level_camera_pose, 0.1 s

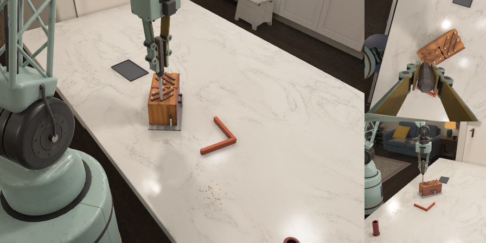R -73 563 945, 0 100 2, 67 -1 74, 28. Base. Camera 822, 0 65 76, 100 0 0
R482641486500600502567499574028 B500500500

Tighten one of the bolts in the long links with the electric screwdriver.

R482640487500600502567499574000
